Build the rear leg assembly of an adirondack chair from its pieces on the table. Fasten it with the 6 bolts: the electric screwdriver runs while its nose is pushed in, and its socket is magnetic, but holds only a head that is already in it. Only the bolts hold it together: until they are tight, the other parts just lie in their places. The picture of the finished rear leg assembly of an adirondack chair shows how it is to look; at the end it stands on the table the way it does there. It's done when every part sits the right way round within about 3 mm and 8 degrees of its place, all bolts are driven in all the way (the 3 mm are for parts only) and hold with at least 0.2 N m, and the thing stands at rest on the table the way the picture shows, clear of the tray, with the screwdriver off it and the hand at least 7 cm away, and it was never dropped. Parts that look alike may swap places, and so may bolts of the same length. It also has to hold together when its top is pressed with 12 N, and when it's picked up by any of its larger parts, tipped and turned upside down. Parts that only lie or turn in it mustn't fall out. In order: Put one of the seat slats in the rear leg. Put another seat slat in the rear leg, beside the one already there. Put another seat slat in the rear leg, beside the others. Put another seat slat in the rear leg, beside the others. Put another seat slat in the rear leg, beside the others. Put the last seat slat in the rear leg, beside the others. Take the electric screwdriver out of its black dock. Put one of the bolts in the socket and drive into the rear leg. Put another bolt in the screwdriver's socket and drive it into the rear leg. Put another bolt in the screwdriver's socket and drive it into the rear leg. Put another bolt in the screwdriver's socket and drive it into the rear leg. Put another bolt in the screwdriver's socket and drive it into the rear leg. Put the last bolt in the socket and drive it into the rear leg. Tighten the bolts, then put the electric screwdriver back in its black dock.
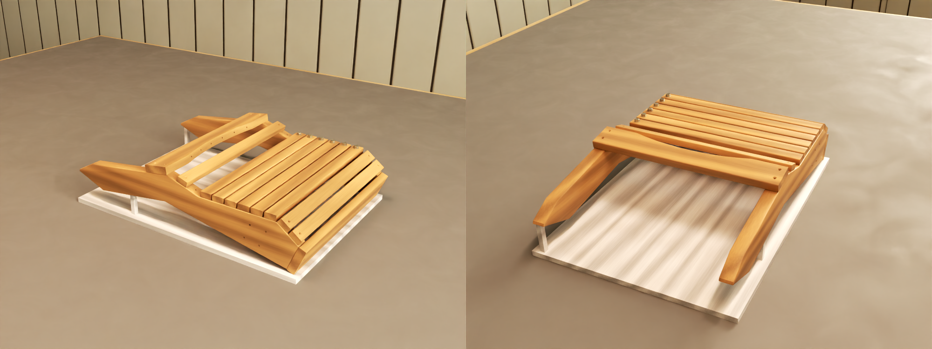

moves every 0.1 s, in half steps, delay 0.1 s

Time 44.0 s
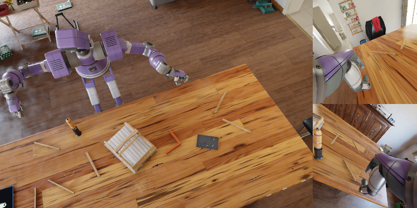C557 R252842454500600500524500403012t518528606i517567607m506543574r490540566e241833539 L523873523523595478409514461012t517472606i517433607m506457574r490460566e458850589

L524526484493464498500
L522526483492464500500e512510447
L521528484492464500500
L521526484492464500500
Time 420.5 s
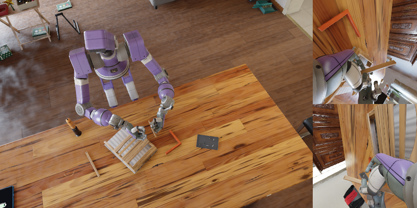C557 R457861421598479497517586452013t517527607i517567608m506543574r490540566e344865474 L464867429424484438479415548003t518466606i519442607m506455563r490457556e483870544

R441462572482484513500 L503522527508502466500
R443458583481482514500 L501524528508502464500
R444460582481482514500e430472503 L501524526509504465500
R446462575481482514500 L500524524509504465500
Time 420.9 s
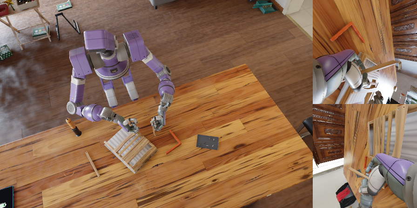C557 R444855435599488508514581443013t517527607i517567608m506543574r490540566e329863476 L466872435421505438460419544003t518466606i519442607m506455563r490457556e487868549

R450464561479482516500 L500524527508504464500
R454470533478480517500 L498526528508504464500
R460476503476478518500 L500526527509504465500
R464480484475478520500 L499526525509504465500
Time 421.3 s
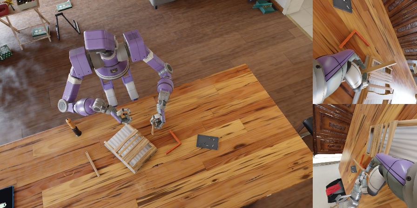C557 R433848447598502521513574434013t517527607i517567608m506543574r490540566e316855475 L466878440424529441442429541003t518466606i519442607m506455563r490457556e490866552

R464482478475478520500 L499526525508502464500
R464482478475478520500e472440474 L497524527508502464500
R464482478475478520500 L497524527509504465500
R467482478475478520500 L497524524509504465500
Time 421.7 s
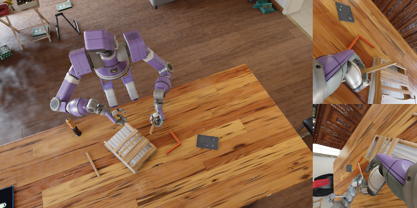C557 R426845444592520533514563423013t517527607i517567608m506543574r490540566e309843469 L466884446433551445426444538003t518466606i519442607m506455563r490457556e491865554

R467482478475478520500 L499528525508504464500
R466482480475478520500 L499526525508502464500
R464482481475478520500 L497526527509502465500
R466482480475478520500 L496526525509504465500e497502500
